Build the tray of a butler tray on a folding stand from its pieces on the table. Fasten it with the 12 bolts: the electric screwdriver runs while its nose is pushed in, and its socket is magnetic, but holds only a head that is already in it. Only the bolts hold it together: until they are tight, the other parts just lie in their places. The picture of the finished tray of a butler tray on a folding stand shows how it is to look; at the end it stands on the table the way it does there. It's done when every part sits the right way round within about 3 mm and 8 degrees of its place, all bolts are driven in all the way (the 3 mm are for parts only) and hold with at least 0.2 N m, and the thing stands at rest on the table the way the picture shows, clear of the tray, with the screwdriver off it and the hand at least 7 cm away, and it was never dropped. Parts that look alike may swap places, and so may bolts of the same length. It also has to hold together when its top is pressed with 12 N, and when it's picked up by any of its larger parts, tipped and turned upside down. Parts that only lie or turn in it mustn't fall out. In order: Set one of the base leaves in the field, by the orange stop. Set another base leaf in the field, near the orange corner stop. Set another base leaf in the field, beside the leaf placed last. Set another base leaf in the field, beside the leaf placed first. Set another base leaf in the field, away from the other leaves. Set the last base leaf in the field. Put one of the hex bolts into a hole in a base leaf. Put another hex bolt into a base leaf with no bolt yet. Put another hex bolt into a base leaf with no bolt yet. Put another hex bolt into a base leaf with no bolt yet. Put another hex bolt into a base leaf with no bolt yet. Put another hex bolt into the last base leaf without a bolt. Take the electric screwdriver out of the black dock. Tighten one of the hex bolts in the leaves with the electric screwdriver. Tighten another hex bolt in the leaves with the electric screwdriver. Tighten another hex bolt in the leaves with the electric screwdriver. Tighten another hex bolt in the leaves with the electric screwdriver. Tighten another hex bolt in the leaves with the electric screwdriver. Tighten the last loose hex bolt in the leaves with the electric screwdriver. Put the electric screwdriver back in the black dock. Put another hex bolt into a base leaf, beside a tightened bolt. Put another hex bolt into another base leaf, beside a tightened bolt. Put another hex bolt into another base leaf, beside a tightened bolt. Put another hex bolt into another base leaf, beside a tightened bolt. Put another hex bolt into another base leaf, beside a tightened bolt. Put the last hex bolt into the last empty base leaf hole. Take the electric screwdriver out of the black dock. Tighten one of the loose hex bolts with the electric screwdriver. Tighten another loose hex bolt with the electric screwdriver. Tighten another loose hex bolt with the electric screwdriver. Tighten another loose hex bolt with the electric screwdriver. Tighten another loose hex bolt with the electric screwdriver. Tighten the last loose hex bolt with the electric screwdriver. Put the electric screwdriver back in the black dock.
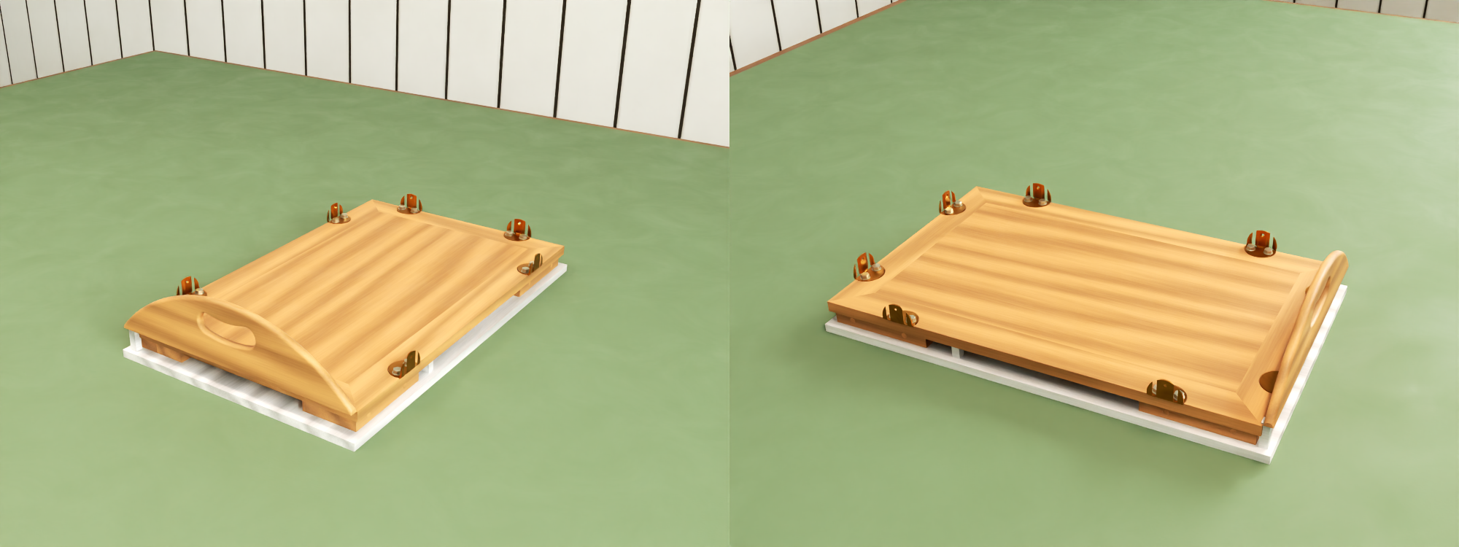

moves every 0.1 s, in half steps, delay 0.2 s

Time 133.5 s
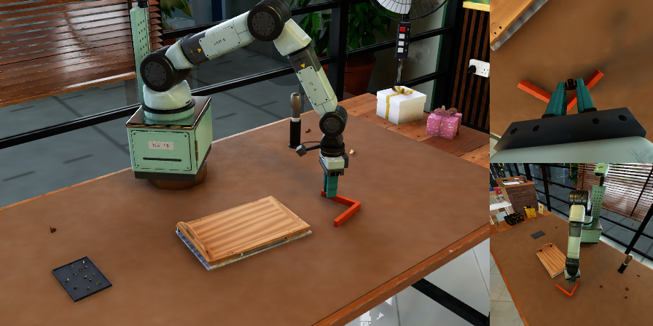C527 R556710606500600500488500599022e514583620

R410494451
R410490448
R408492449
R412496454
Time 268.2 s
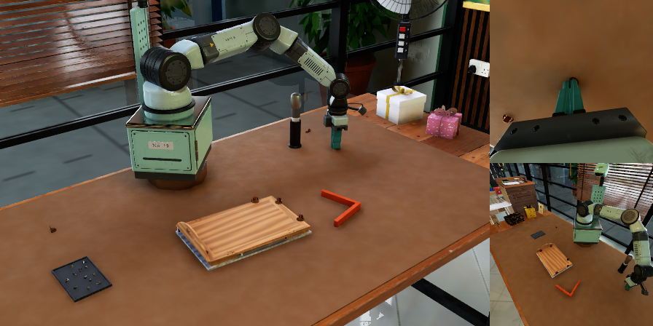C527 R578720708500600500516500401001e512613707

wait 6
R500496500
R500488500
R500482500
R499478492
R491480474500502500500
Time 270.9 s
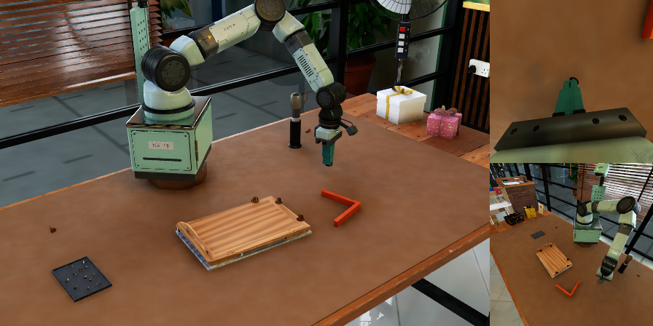C527 R564712659500600500440500420001e517595691

R487496449500540500500
R485498452500540500500
R485496452500538500500
R484494454499538502500
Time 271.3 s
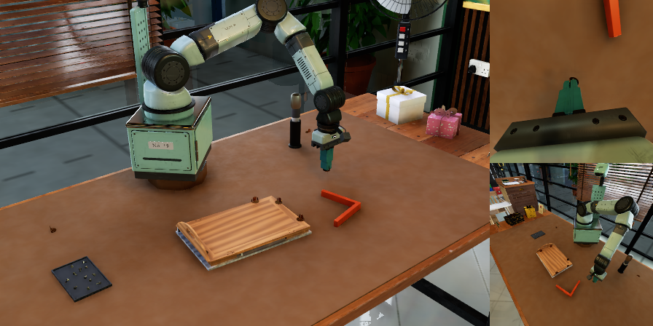C527 R561711650500600500420500440001e518594688

R486494454500538500500
R486496454500538500500
R486496451500538500500
R488496452500540500500
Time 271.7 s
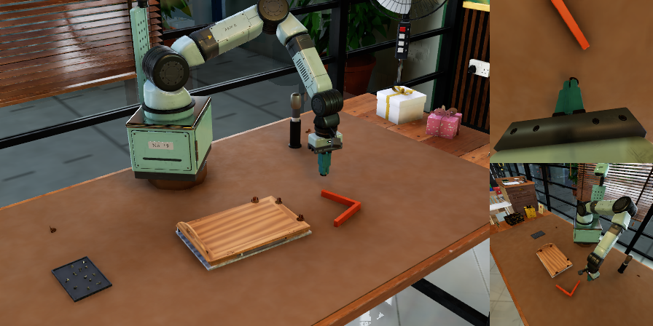C527 R558710640500600500406500465001e520594683

R488496455500540500500
R485496455500538500500
R485498455500538500500
R486498454499538502500
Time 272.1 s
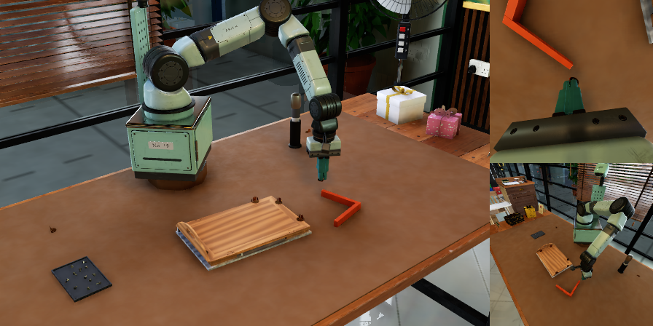C527 R555709628500600500400500496001e522595677

R486496451499538502500
R483494451500538500500
R483496448500540500500
R484496447498540499500
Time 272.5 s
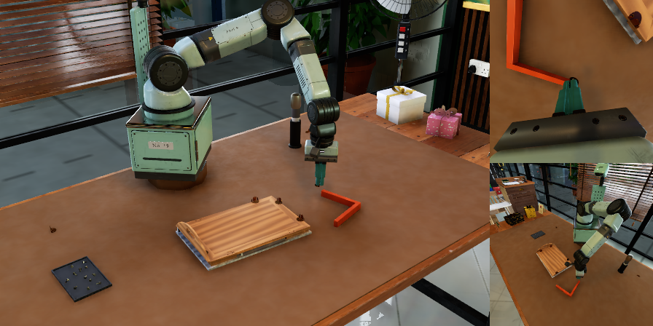C527 R553708620499600500402499520001e524596674

R483496444498540499500
R482496446500538500500
R481496440500538500500
R482494436500538500500
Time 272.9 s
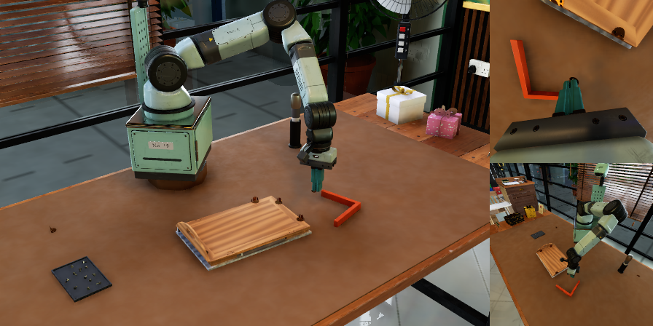C527 R549707609500600500412500547001e525597667

R481494430500538500500
R480494424500538500500
R476494417500538500500
R474494413500532500500e504520436
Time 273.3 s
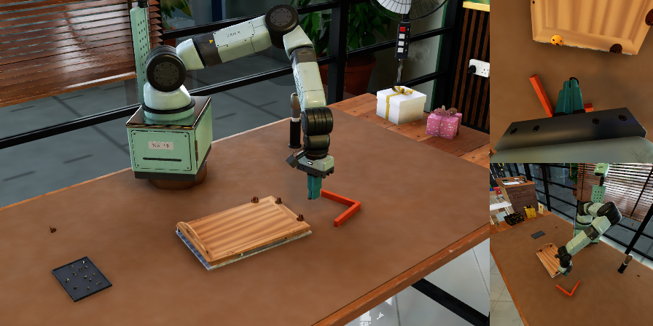C527 R545706595500600500429500570001e527599658

R471496413500524500500
R472498419500518500500
R476504437500510500500
R480512463498504499500
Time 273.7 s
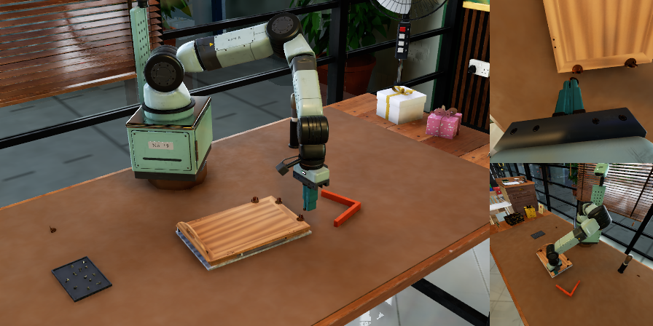C527 R540705578500600500447500585001e528602645

R484516481
R487512491
R493508495
hold
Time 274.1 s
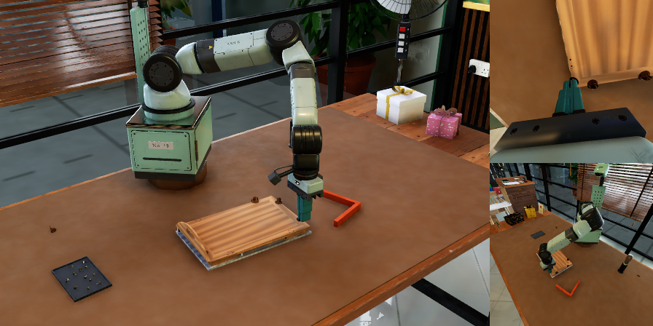C527 R535707568500600500451500587001e527605637

hold
hold
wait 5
R500500500502500501500
hold
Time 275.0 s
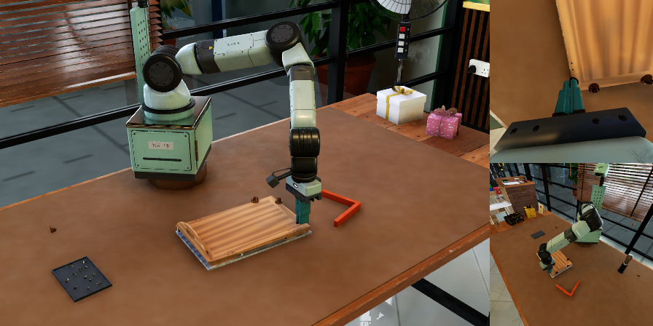C527 R535708568500600500451500587001e527605636

hold
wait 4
R498500499
R493502495
R487506491
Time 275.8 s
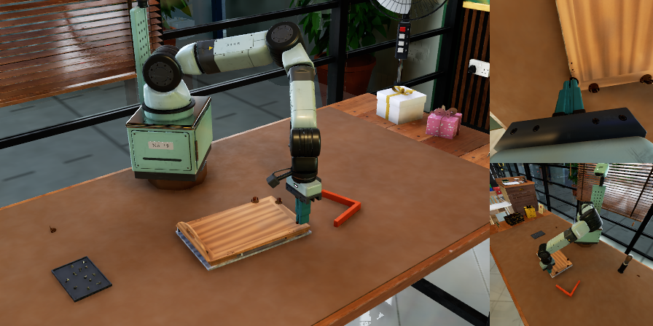C527 R535708568500600500451499587001e527605636

R482512484
R480516480500498500500
R484516484
R491512491
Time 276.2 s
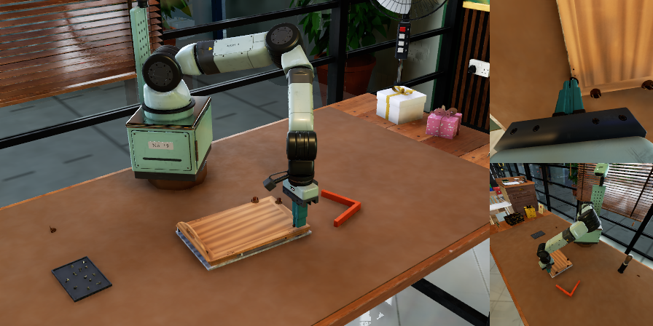C527 R531710565500600501451499587001e527607633

R497510498
R500508500
R500506500
R499504502
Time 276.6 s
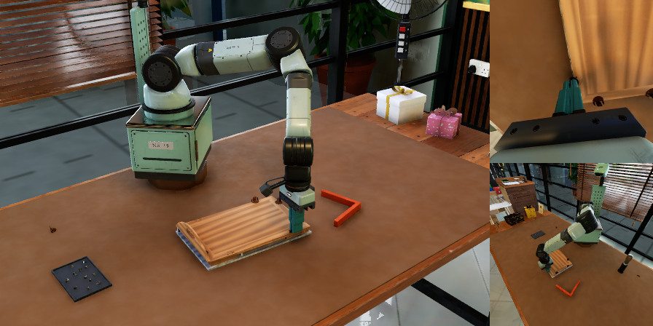C527 R530713564500600501450499587001e527608631

R500504503
hold
hold
hold
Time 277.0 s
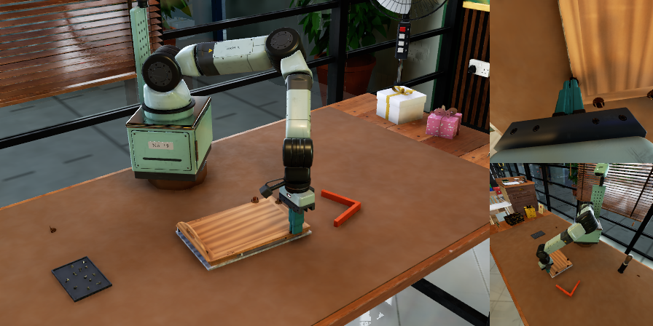C527 R530714564500600500450500587001e527608631

hold
hold
hold
hold
hold
hold
hold
R498502499
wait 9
R500502500
hold
R500504500
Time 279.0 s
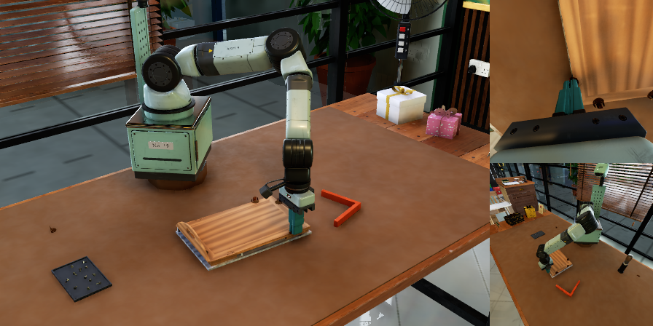C527 R530714564500600500450500587001e527609631

R500504500
R500504500
R500506500
R499504502
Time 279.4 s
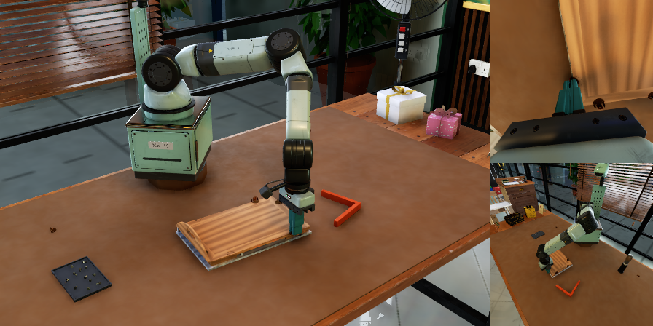C527 R530714564500600500450500587001e527609631

R498504503
hold
R498504506
hold
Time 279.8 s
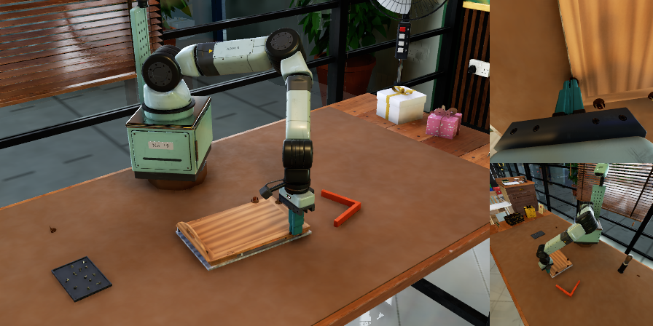C527 R530714564500600500450500587001e527609631

R497504505
hold
R498504503
hold
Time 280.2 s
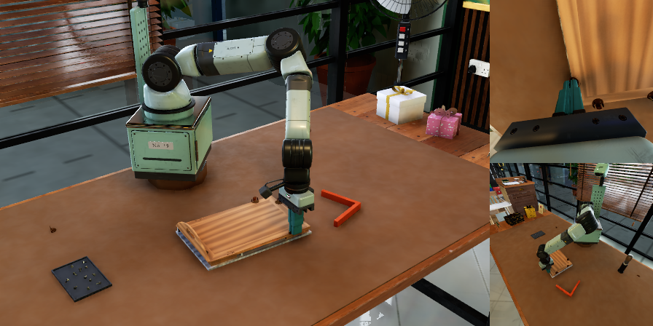C527 R530714565500600500450500587001e527609631

hold
hold
hold
Re492480484
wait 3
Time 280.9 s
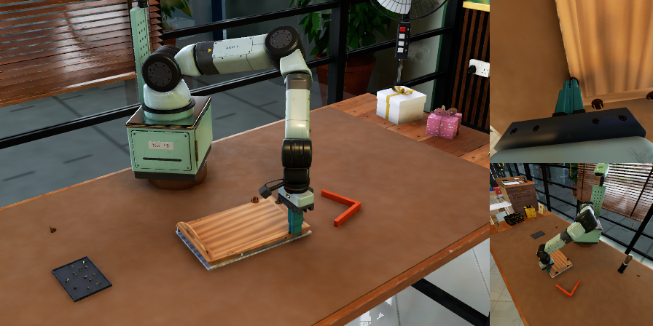C527 R530714565500600500450500587001e526606629

hold
R498504503
hold
R498502503
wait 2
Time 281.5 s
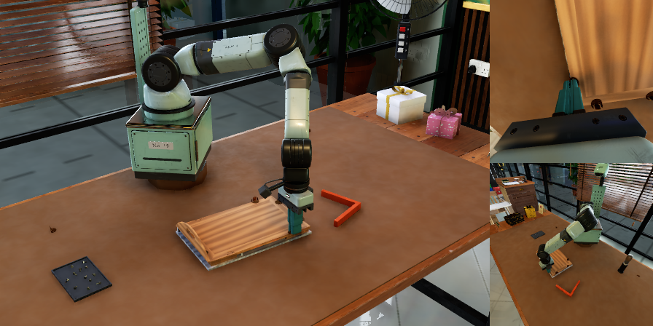C527 R529714565500600500450500587001e526606630

R499504502
hold
hold
hold
Re498496496
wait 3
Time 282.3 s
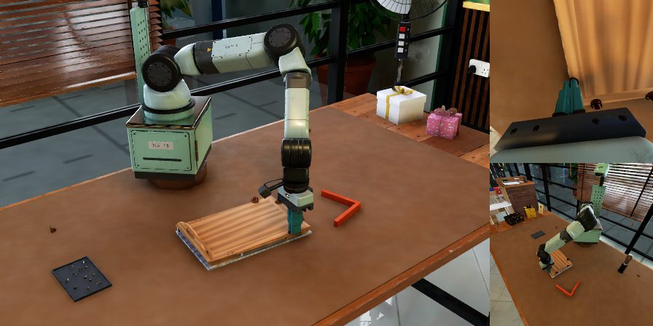C527 R529714565500600500450500587001e526605629

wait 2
R499504502500500500514
R499504502500500500507
hold
R500502500
hold
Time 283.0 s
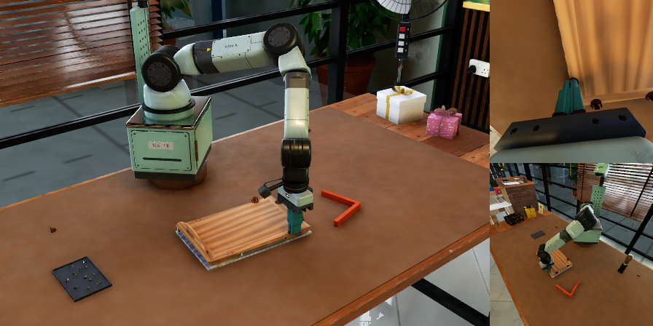C527 R529714565500600500450500587008e526605629

R501498498
hold
hold
R500498500
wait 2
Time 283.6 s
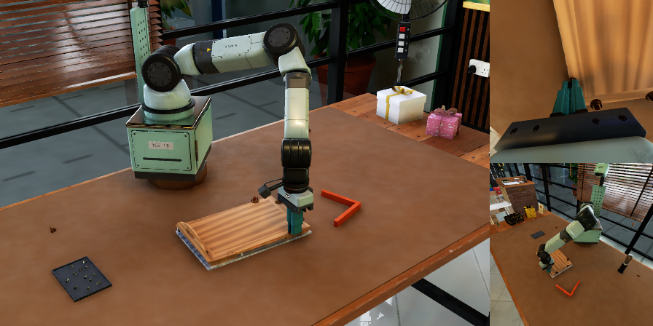C527 R529714565500600500450500587006e526605629

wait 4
R499500502
hold
R500502503
hold
hold
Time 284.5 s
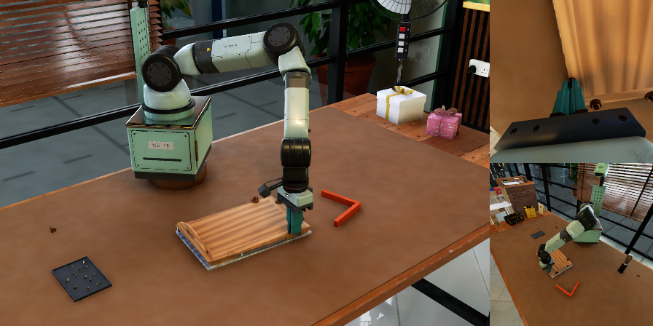C527 R529714565500600500450500587006e526605629

hold
hold
hold
hold
hold
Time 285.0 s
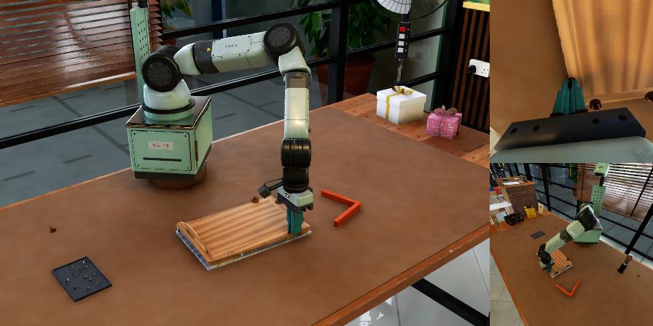C527 R529714566500600500450500587006e526605629

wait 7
R501500498
R500498497
R500498497
R501494498
R502490501
R502486501
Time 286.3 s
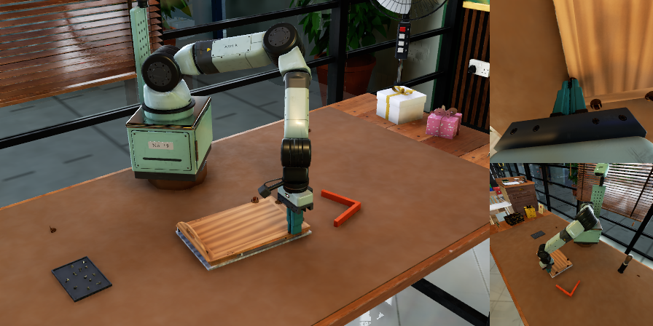C527 R529714565500600500450500587006e526605629

R503482502
R508480506
R516478509
R519482511
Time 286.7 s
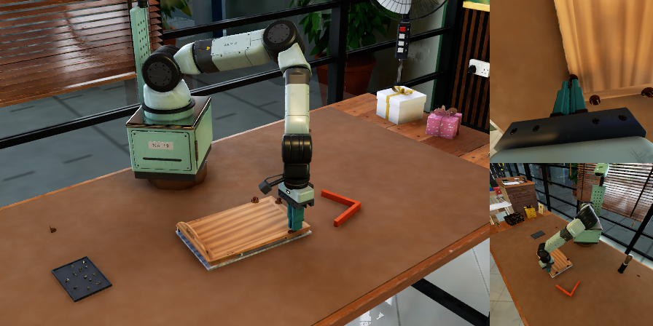C527 R530711566500600500450500587006e525603630

R521488512
R516492509
R509494504
hold
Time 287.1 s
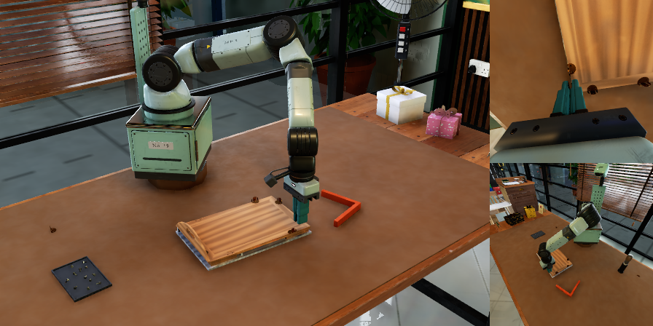C527 R534708568500600500450500587006e526601633

hold
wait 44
R500496500
R500492500
R500486503
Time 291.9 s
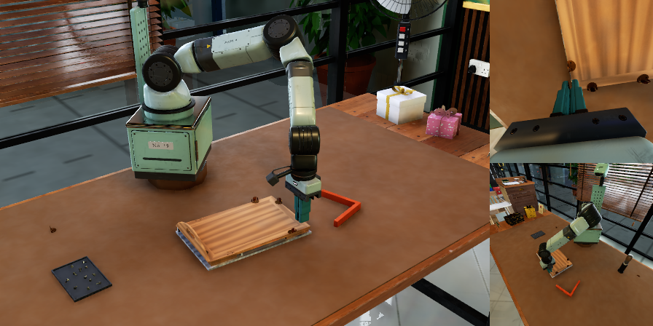C527 R534707568500600500450500587006e526601634

R499482502
R490476500
R473474500
R447474506500498500500
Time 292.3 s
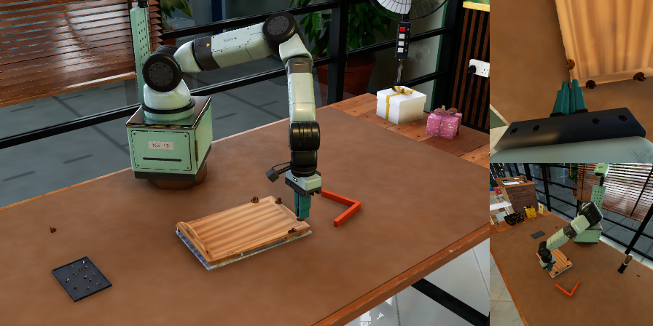C527 R534704568500600500450500587006e525599635

R420478512500494500500
R400480512500492500500
R395482509500488500507
R394484503502486501500
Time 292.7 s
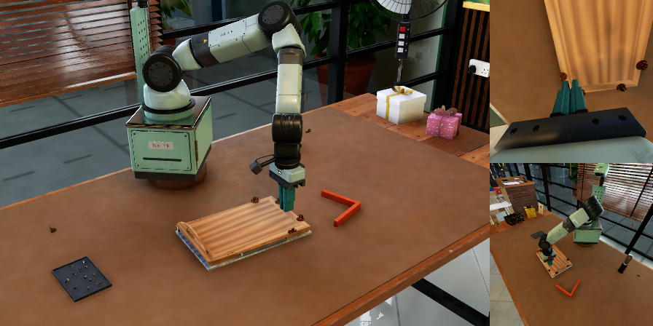C527 R519698570501600500447500585006e521589634

R395486499500482503500
R394488491499480502500
R391490481500478500500
R395494474502476501500e465486436
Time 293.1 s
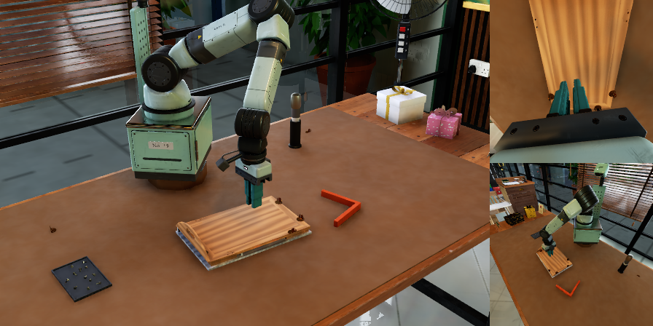C527 R499695570500600500438500579013e517582629

R400496471500474500500
R402498469500472500500
R400498471499470502500
R400498475499470502500
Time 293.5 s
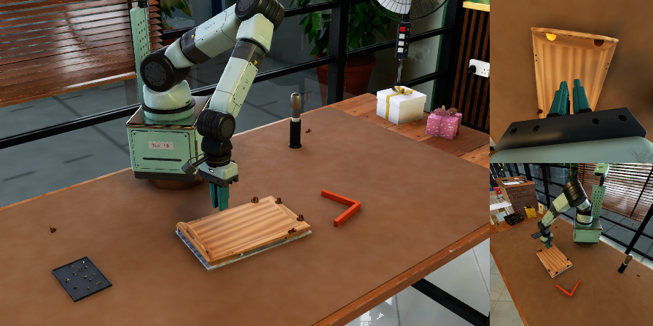C527 R475694564501600500424500565013e506577612

R396500477500470500500e449500437
R392500482500468500500
R392502487500466500500
R393502492500466500500
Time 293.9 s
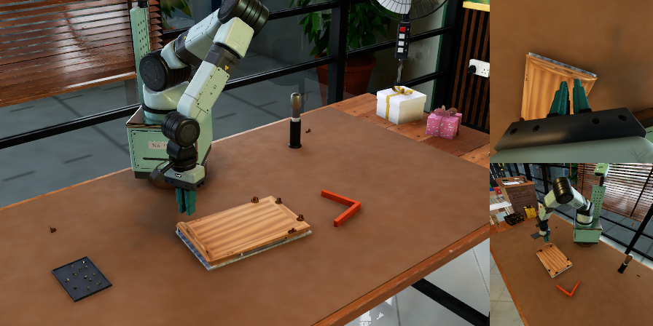C527 R453694559500600500411500546013e495577598

R392500497499466502500
R392500504499468502500
R394502511500468500500
R397500517502468501500
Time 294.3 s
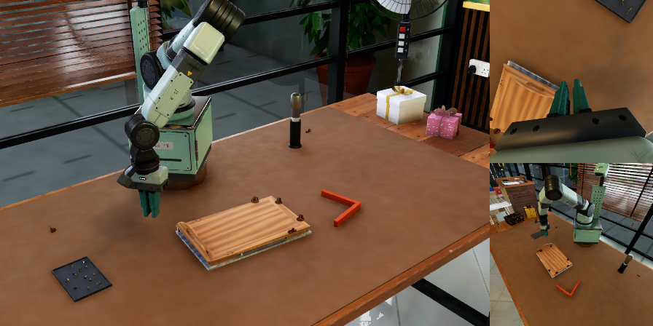C527 R430694559500600500403500523013e479576586

R395498523502468501500e426502467
R400498530499470502500
R403500536499472502500
R404500542500472500500
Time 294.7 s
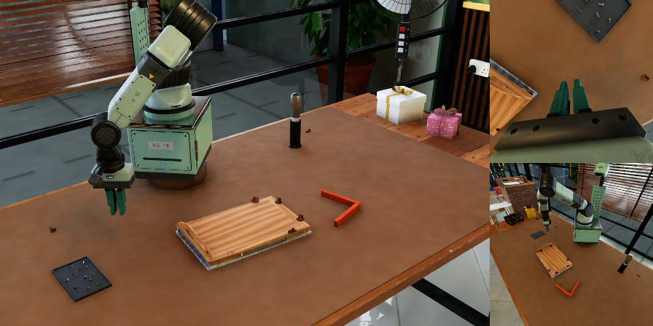C527 R409694563500600500400500501013e462576579

R405500547500474500500
R400504551500476500500e410508485
R405510550500478500500
R406518553500480500500
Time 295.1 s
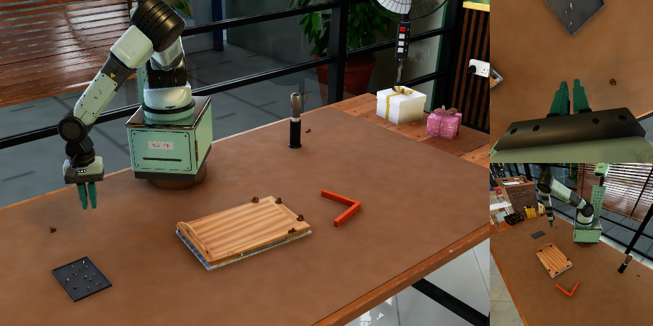C527 R388694573500600500402500482013e444576575

R411524549500484500500
R414538549502486501500
R421550545500488500500
R432552540
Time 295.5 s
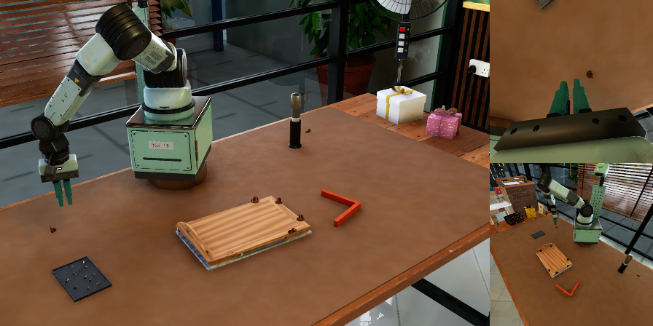C527 R371698582501600500404500471013e428580574

R447546529499496502500
R468538514
R488530499
R501518491
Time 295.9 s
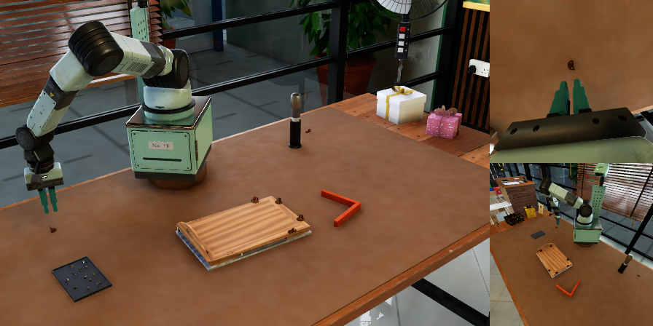C527 R358709590500600500406500466013e411589573

R504512491
R502506494
hold
hold
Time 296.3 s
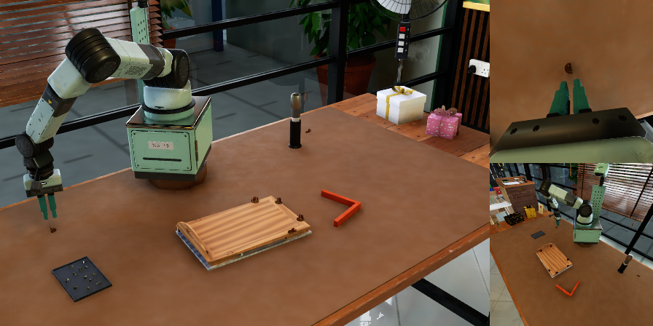C527 R358713588500600500406500466013e409593572

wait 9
R501502496
R500504493
R502510487500498500500
R502518480
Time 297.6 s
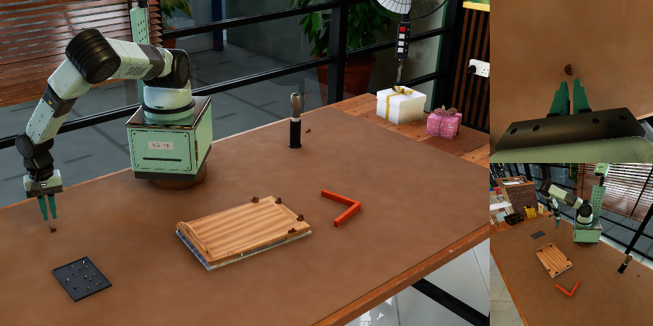C527 R358713587500600499406500466013e409593572

R502522480500498500500
R499520487500498500500
R499516494500498500500
R500512497
